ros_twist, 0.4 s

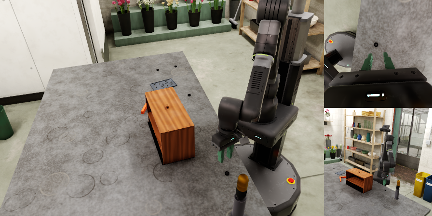R 495 73 86, 5 1 -100, 97 -24 5, 32. Base. Camera 1143 447 867, -55 -60 -59, -69 72 -8

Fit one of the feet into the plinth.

twist: {linear: {x: -0.002, y: 0.032, z: -0.133}, angular: {x: -0.04, y: 0.08, z: -0.02}}
gripper: {position: 0.032}
cmd_vel: {linear: {x: 0.000, y: 0.000}, angular: {z: 0.000}}
